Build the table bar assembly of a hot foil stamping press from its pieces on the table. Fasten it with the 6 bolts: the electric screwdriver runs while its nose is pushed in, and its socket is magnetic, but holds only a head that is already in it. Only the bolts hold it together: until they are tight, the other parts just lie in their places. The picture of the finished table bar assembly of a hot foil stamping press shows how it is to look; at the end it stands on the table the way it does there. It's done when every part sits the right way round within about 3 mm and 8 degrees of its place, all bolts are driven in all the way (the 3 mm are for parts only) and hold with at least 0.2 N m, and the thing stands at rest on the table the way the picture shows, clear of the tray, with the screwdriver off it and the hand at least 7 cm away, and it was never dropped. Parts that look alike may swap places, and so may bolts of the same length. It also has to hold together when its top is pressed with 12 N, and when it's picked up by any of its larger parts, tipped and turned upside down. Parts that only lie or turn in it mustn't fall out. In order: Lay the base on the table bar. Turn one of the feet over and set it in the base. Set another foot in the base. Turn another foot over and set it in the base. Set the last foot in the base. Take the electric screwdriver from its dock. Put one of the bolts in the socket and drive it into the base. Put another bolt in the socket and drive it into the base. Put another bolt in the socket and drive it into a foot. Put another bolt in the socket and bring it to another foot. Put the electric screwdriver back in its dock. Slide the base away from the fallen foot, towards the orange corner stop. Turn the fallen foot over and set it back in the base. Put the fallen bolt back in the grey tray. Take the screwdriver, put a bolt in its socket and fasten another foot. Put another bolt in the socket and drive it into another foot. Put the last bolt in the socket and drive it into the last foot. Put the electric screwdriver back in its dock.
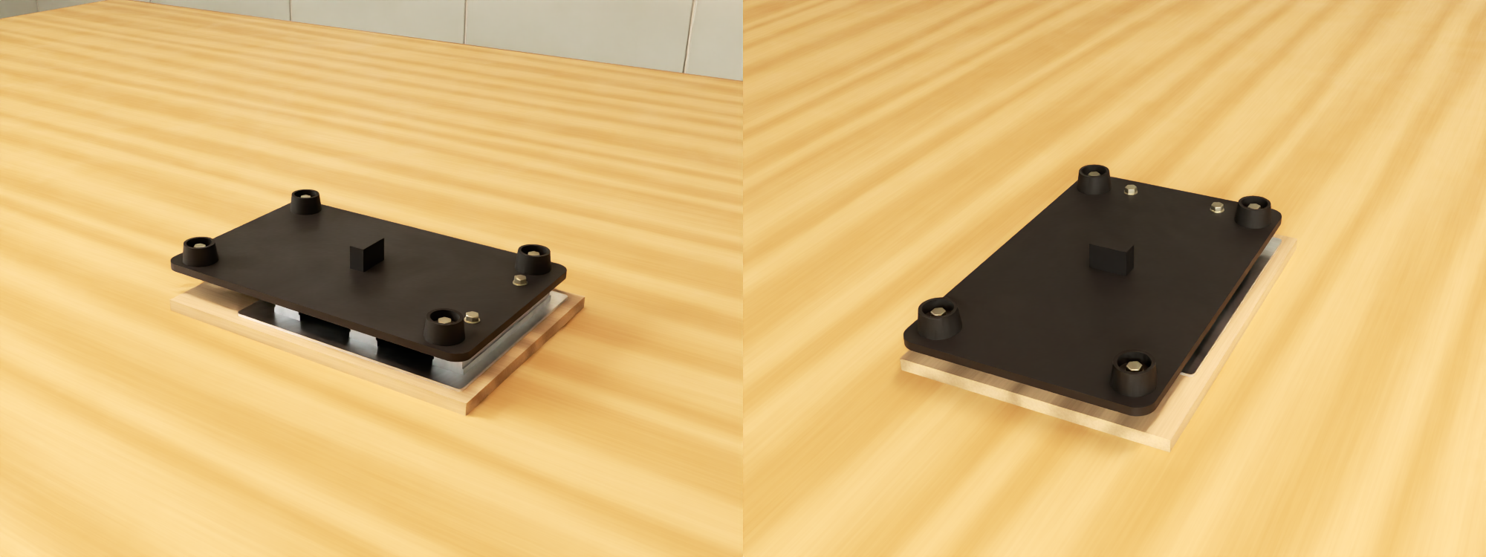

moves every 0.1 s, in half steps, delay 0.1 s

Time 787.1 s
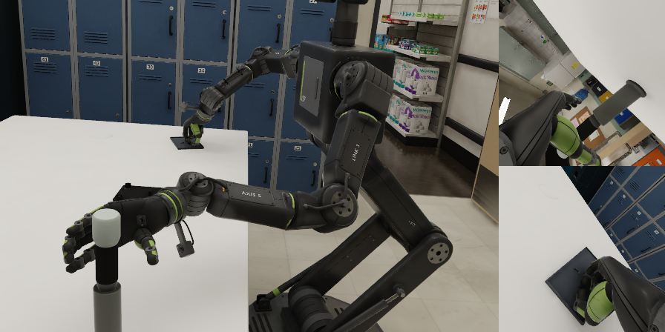C518 R456625681501600500440500580002t518536606i519560608m507545565r490543558l478541552e518547714 L458591410504504400599489504096t515513623i521395624m504394625r487393622l472395602e550594482

R502486502498468502500t500499500i500500499m500499505r500498504l500499504
R502492500498456502500i499501500m500499507r500500504
R502494500498450502500m500500506r500500504l500500503
R502494500496450503500
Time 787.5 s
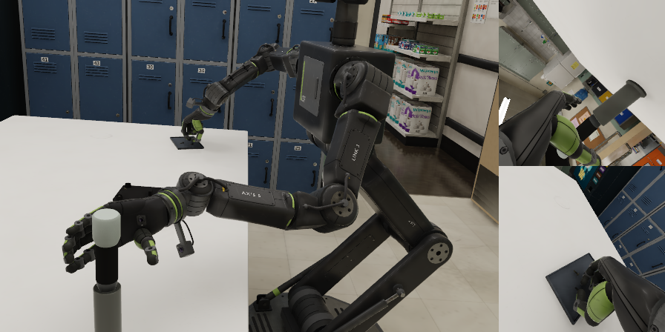C518 R456621682499600499424500565002t518535606i519559607m507544570r490541561l478540556e525544717 L458591410504504400599489504096t515513623i521395624m504394625r487393622l472395602e550594482

R500492500496450503500r500500502l500500502
R500492500496448501500m499500501r500500502e542486510
R502494500496448501500l501500501
R502494500496448501500m500500501r500499502l501499501
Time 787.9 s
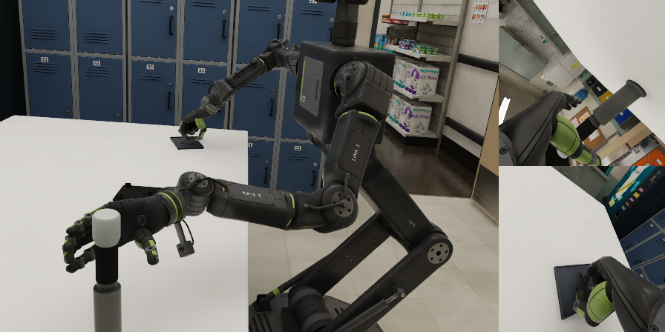C518 R456621681500600497405501531002t518534606i518560608m506544573r490541564l478540558e534539720 L458591410504504400599489504096t515513623i521395624m504394625r487393622l472395602e550595482

R500494500496450501500l501499501
R498494498496450501500i500499500
R500496500498448500500
R498494500498450500500
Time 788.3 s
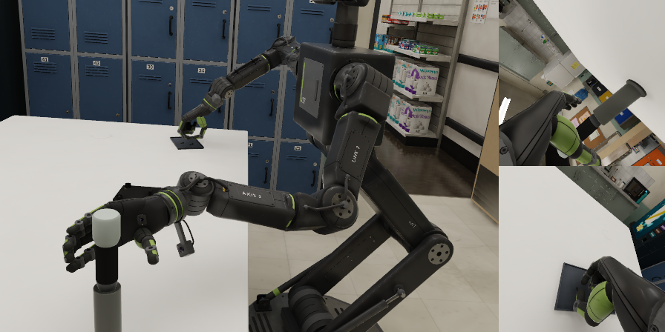C518 R456620681501600494400501493002t518534606i518560608m506544574r490540566l479539559e538537720 L458591410504504400599489504096t515513623i521395624m504394625r487393622l472395602e550595482

R498494500498454500500
R500494498498454500500
R500496498498452498500
R497494496496450499500
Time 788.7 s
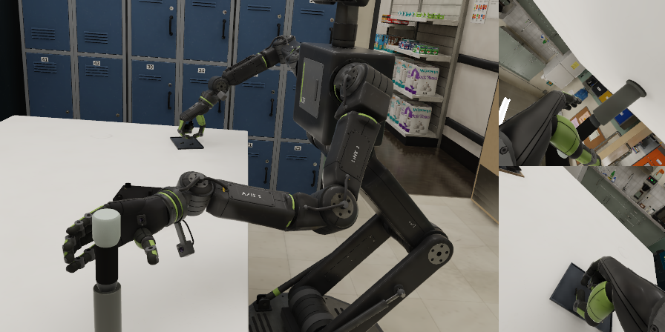C518 R456619681504600493411500454002t518534606i518559608m506544574r490540566l479539559e537537720 L458591410504504400599489504096t515513623i521395624m504394625r487393622l472395602e550595482

R499494496496448499500
R499494496498448498500
R499494496498448498500
R499492496498448498500
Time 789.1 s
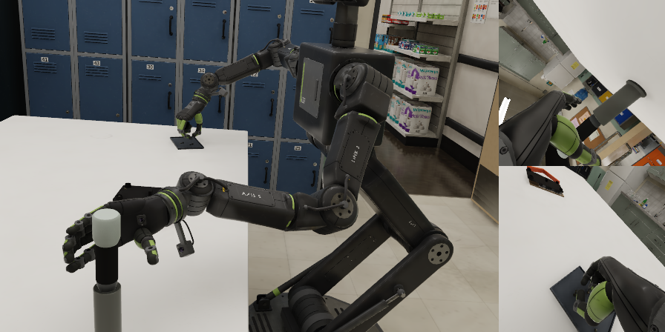C518 R455618681507599493431500427002t518534606i518559608m507544574r490540566l479539559e532540719 L458591410504504400599489504096t515513623i521395624m504394625r487393622l472395602e550595482

R500492498498448498500e458514486
R500494498500448498500
R500496498500448498500
R500496498499448496500e450516479
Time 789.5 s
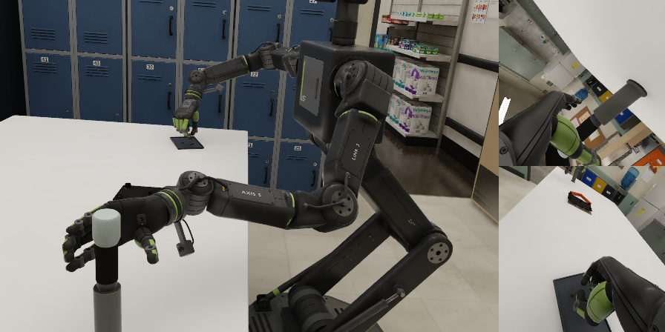C518 R455617680511599495465499406002t518534606i518559608m507544574r490540566l479539559e524543717 L458590410504504400599489504096t515513623i521395624m504394625r487393622l472395602e550594482

R500492498501450496500
R499492496502450498500
R501496496502448498500
R501496496501448496500
